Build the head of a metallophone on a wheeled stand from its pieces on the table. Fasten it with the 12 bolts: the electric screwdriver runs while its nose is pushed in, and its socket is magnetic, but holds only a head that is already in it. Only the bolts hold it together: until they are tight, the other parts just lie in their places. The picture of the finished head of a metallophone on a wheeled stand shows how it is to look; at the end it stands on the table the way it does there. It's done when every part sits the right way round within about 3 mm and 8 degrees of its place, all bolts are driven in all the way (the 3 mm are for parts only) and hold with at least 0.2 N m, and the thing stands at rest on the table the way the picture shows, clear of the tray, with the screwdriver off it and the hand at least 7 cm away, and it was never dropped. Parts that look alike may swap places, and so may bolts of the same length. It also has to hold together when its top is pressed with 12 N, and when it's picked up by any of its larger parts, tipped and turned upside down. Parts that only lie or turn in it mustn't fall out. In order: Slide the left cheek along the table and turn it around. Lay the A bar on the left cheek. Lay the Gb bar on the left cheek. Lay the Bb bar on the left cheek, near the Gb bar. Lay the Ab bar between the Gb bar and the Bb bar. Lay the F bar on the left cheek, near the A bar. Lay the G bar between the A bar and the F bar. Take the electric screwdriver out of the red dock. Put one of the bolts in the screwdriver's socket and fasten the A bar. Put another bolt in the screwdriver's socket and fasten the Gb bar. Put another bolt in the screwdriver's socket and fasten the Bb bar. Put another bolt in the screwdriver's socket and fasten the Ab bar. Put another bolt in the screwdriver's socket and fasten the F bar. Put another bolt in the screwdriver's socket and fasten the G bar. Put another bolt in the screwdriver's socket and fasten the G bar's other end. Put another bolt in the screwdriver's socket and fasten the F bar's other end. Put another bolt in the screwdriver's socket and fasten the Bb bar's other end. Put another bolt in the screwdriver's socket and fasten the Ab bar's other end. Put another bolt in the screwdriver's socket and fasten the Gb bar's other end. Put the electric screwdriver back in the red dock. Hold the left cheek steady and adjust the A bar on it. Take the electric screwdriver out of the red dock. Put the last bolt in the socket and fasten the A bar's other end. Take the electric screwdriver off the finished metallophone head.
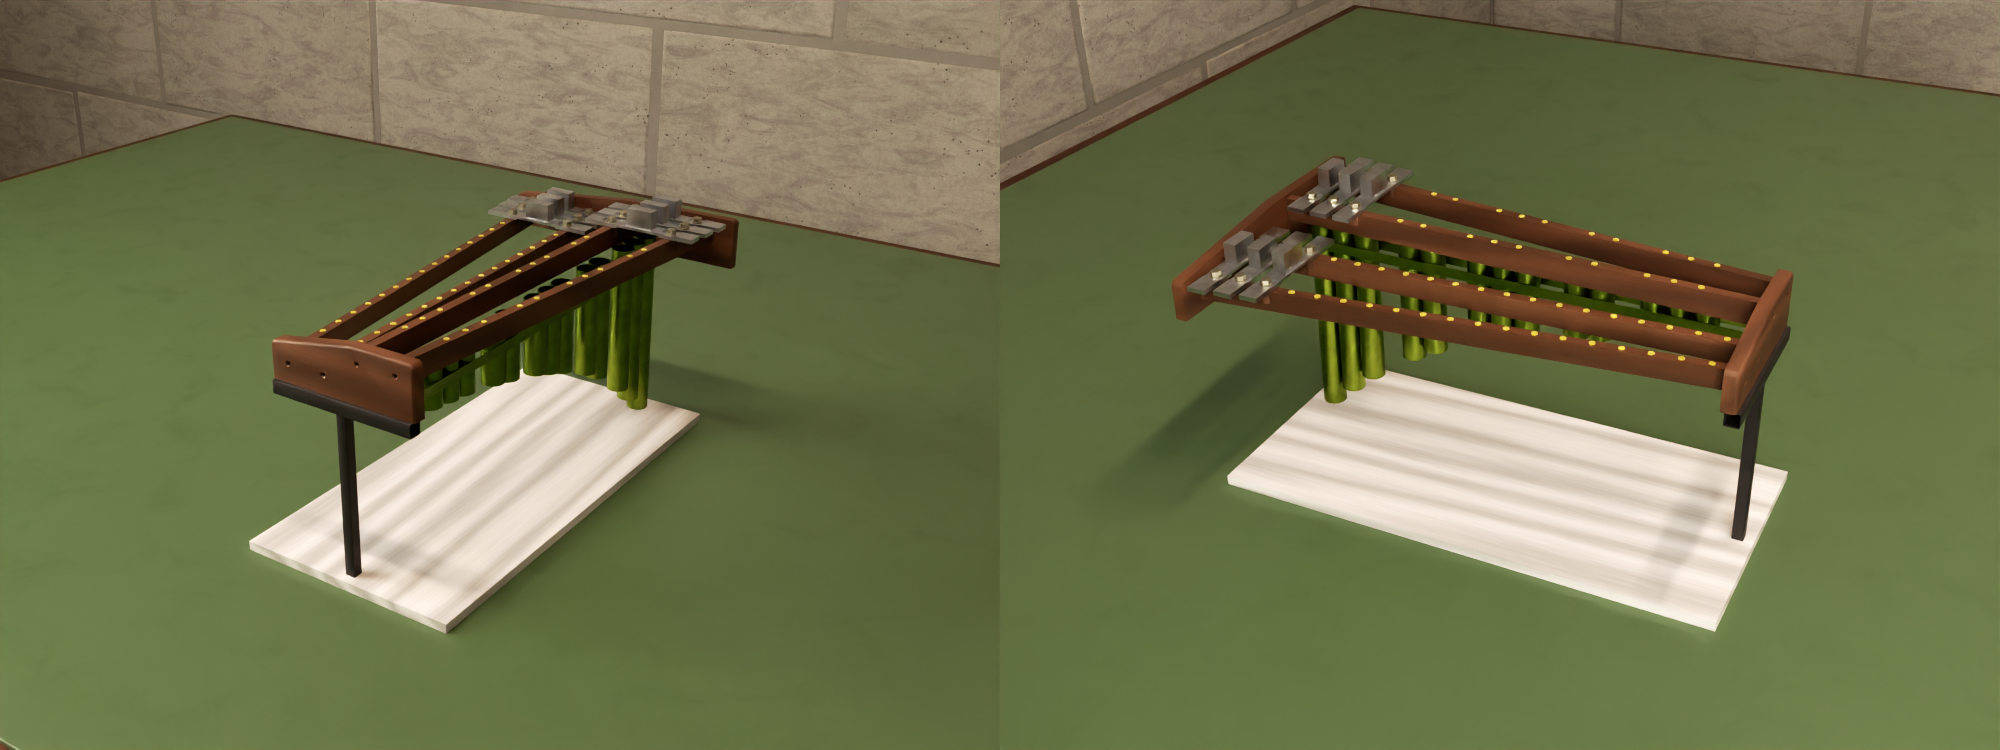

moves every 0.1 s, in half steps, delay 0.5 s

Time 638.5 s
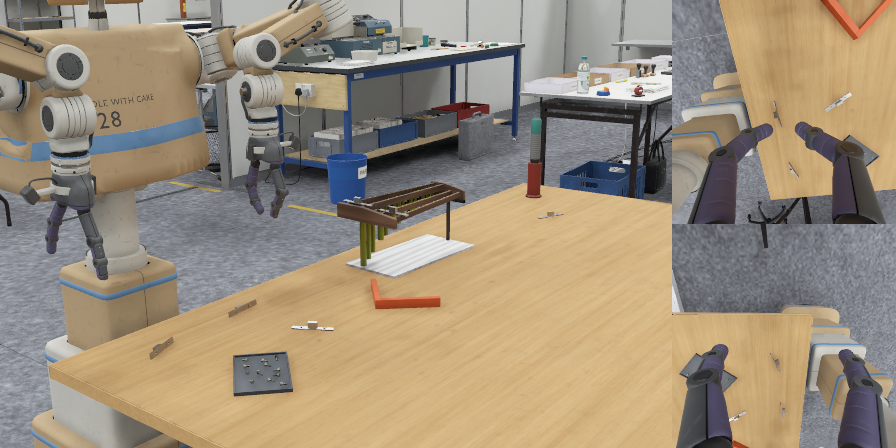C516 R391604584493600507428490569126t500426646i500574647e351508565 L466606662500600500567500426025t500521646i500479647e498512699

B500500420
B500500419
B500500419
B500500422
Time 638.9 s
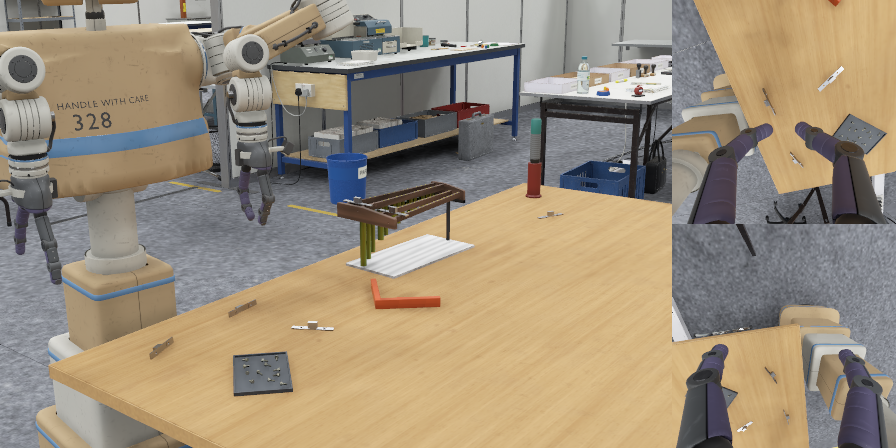C516 R375604584494600508440490579126t500426646i500574647e329508573 L461606650500600500554500416025t500521646i500479647e498512677

B500500428
B500500436
B500500443
B500500454
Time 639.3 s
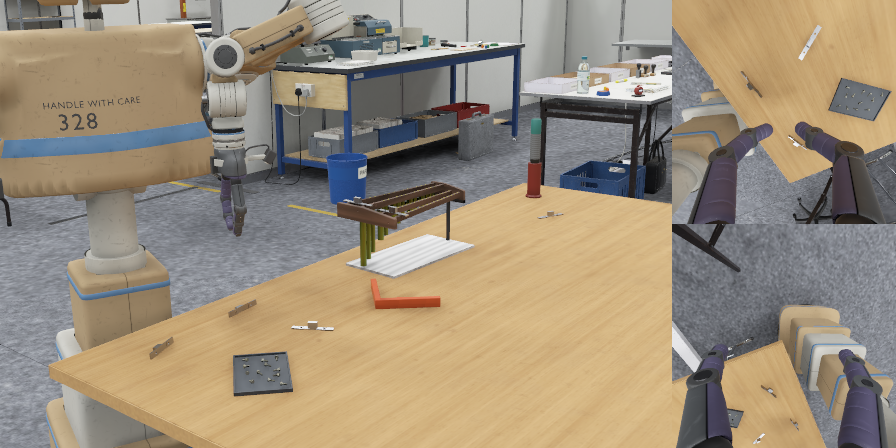C516 R349604590496600509463490592126t500426646i500574647e305508589 L449606631500600500531500405025t500521646i500479647e493512651

B500500464
B500500475
B500500487
hold
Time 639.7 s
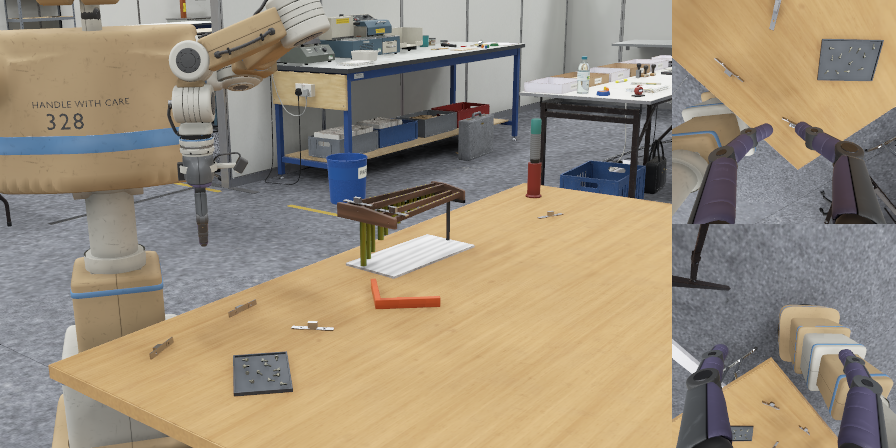C516 R331604599498600510481490598126t500426646i500574647e287508607 L437606619500600500512500401025t500521646i500479647e485512631

hold
hold
hold
hold
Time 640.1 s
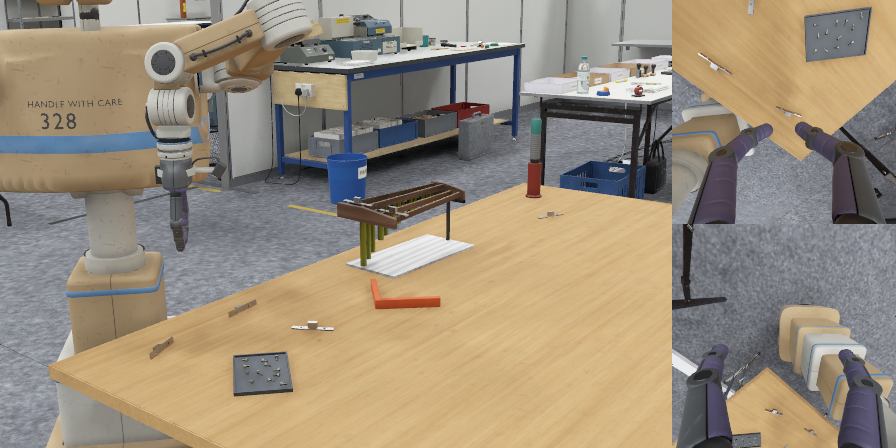C516 R325604603499600510489490599126t500426646i500574647e282508614 L432606615500600500504500400025t500521646i500479647e480512623

hold
hold
hold
hold
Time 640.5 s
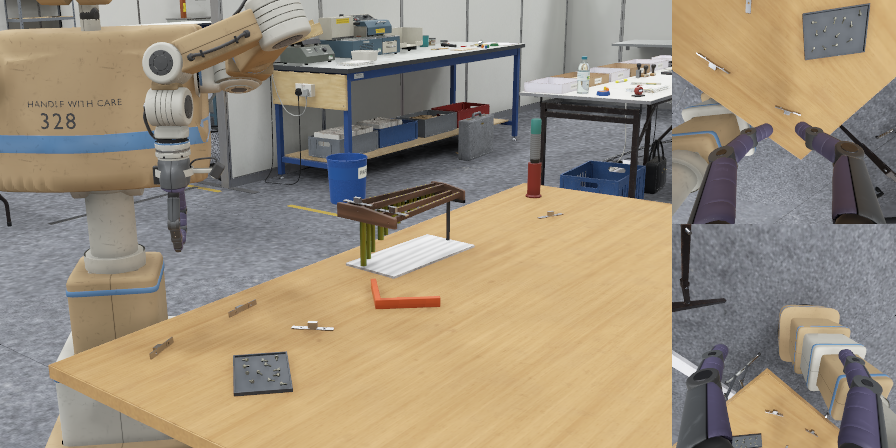C516 R325604603499600510489490599126t500426646i500574647e282508614 L432606615500600500504500400025t500521646i500479647e480512623

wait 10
R487498500 L497500500500502500500t500510500i500490500
R463498499 L488506499500506500500
R447498500 L480528497500512500500
R446498498 L471562495500520500500
R460498497 L468592496500526500500
R483496499 L466600494497528500500
L469600494497526500500
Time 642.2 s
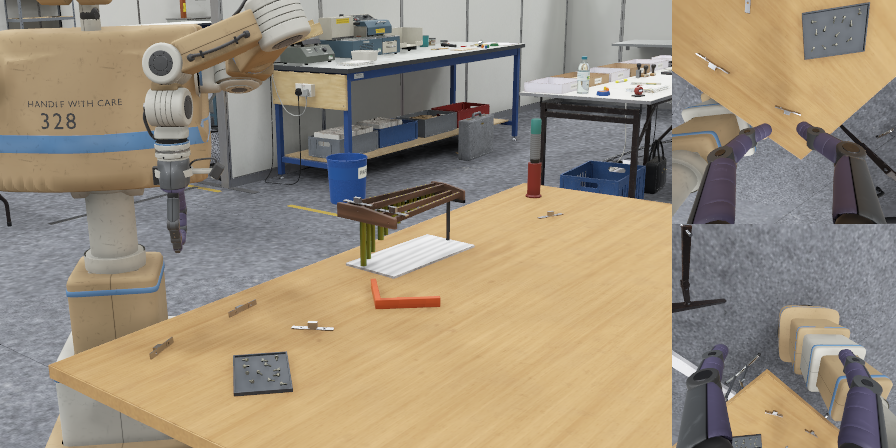C516 R320604603499600510489490599126t500426646i500574647e279508616 L431607615500600500501500400041t500530646i500472647e479512622

R503496502 L472594494497526500500
L478584496498522503500e463560492
L487568497498516503500
L494544501497508500500
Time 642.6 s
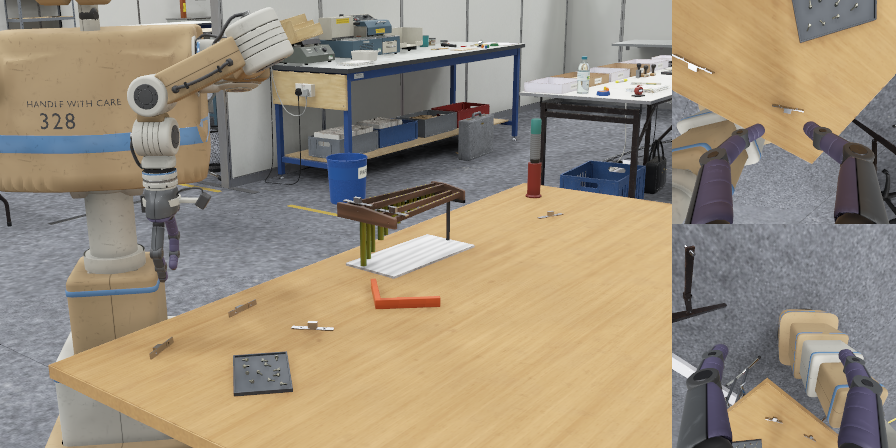C516 R313604602499600510489490599126t500426646i500574647e272510620 L424624613501600500485500401045t500531646i500469647e470525616

L500520503
hold
L503498502499500502500
hold
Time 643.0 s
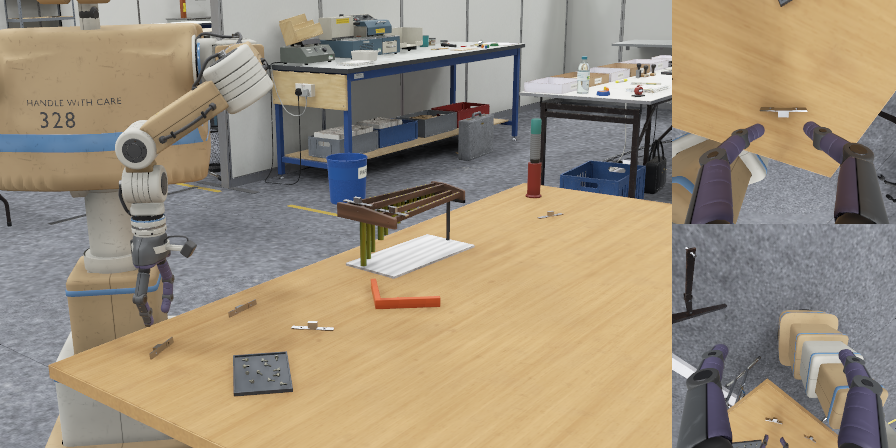C516 R313604602499600510489490599126t500426646i500574647e273509619 L419642612500600500470500405045t500531646i500469647e462538614

hold
hold
hold
hold
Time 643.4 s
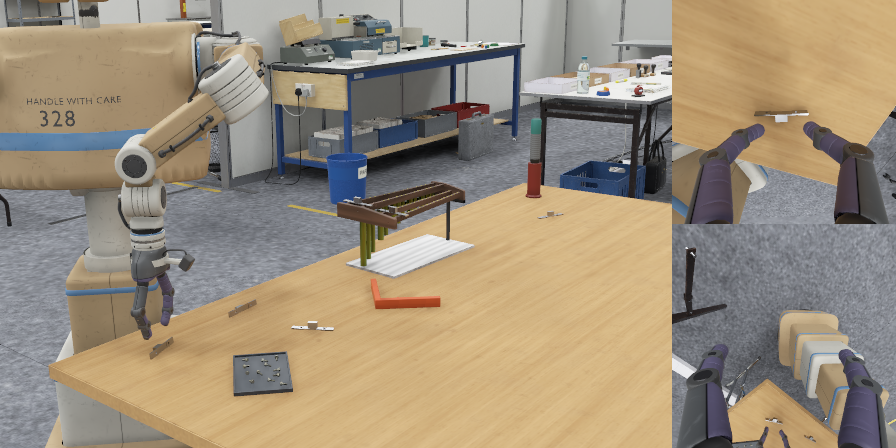C516 R313604602499600510489490599126t500426646i500574647e273509619 L419645612500600499469499405045t500531646i500469647e461540614

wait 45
L500504503
L498518506500502500500
L498528509
L498530509500502500500
L499524507
L502514504499502502500
L507504501
